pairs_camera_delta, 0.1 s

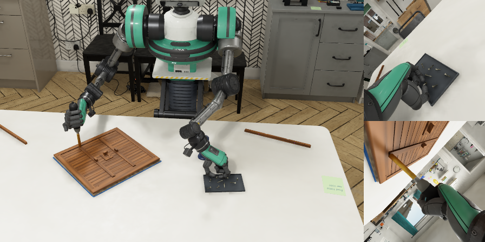R -479 14 1613, -83 34 -45, 56 60 -58, 0, tips 36 65 102, 20 37 70, 6 35 71, -9 30 68, -21 28 67. L 135 221 1579, 5 85 52, -96 -11 27, 2, tips 18 -34 105, 18 -60 108, 6 -44 74, -10 -40 66, -21 -39 60. Base. Camera 1027, 0 -85 -53

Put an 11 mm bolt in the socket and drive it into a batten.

R: position x=+0 y=+4 z=+3 rotation rx=+0.2 ry=+0.1 rz=+0.1 thumb thumb_x=-3 thumb_y=+6 thumb_z=-3 index index_x=+0 index_y=+7 index_z=-15 middle middle_x=+0 middle_y=+7 middle_z=-18 ring ring_x=-1 ring_y=+11 ring_z=-17 little little_x=-1 little_y=+13 little_z=-20 | L: position x=+1 y=+3 z=+2 rotation rx=+0.1 ry=+0.1 rz=-0.3 grip=+1 thumb thumb_x=+0 thumb_y=+0 thumb_z=+0 index index_x=+0 index_y=+0 index_z=+0 middle middle_x=+0 middle_y=+0 middle_z=+0 ring ring_x=+0 ring_y=+0 ring_z=+0 little little_x=+0 little_y=+0 little_z=+0
